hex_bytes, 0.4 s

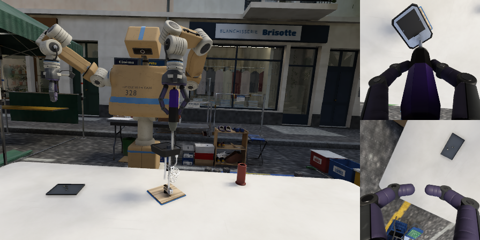R -569 60 827, 0 100 0, 46 0 -89, 14, tips 0 -16 130, 0 15 130. L -23 64 673, 0 100 -6, 99 1 12, 27, tips 0 23 145, 0 -20 145. Base. Camera 409, 1 14 99, 100 -4 0

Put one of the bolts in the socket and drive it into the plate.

800800800800800800E188008008008008008007FA80880E800800800E6F800800800800800800800800800
